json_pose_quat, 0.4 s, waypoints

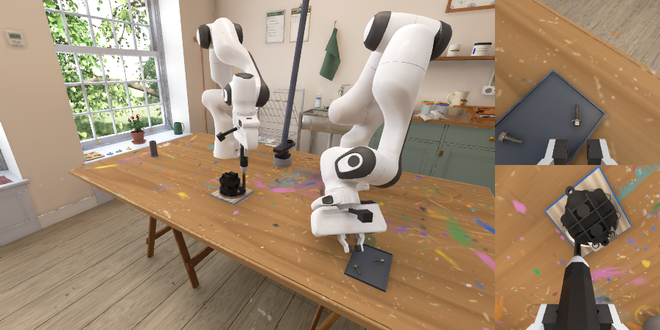R 404 24 953, 0 0 -100, -62 -78 0, 30. L 555 482 811, 55 45 -71, 64 -77 0, 16. Camera 1137 532 1252, -77 -52 -37, -56 83 0
{"right": {"position": [0.404, 0.024, 0.953], "rotation": [0.001, -0.944, 0.329, 0.000], "gripper": 0.030}, "left": {"position": [0.555, 0.482, 0.811], "rotation": [0.127, -0.869, -0.312, -0.361], "gripper": 0.016}}

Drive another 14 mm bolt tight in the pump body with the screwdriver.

{"right": {"position": [0.404, 0.024, 0.948], "rotation": [0.002, -0.945, 0.328, 0.000], "gripper": 0.000}}
